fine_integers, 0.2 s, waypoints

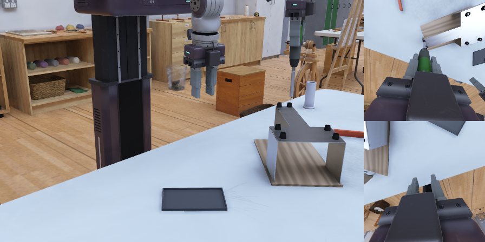R 431 -167 981, -7 6 -100, -24 -97 -4, 34. L 496 177 1085, 4 1 -100, 24 -97 0, 32. Base. Camera 1084 -903 1231, -67 67 -32, 71 71 1
43086,-16705,98073,-30697,3732,1251,3390,49600,17730,108535,-31121,-3798,-665,3219,0,0,0

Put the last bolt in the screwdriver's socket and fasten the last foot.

43222,-18826,94273,-31459,-113,-16,3297,49588,17647,108661,-31111,-3808,-674,2219,-44,53,0
